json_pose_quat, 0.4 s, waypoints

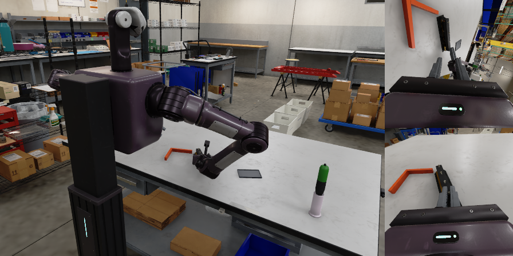R 490 -101 57, 81 47 -35, 49 -87 -3, 6. L 435 137 170, 37 -78 -50, 22 -45 86, 32. Base. Camera -654 -758 719, 79 51 -35, 55 -84 2
{"right": {"position": [0.490, -0.101, 0.057], "rotation": [0.158, -0.798, -0.200, -0.546], "gripper": 0.006}, "left": {"position": [0.435, 0.137, 0.170], "rotation": [0.488, 0.845, 0.192, 0.105], "gripper": 0.032}, "base": [0.000, 0.000, 0.000]}

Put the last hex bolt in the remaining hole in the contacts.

{"right": {"rotation": [0.156, -0.796, -0.201, -0.549], "gripper": 0.021}}
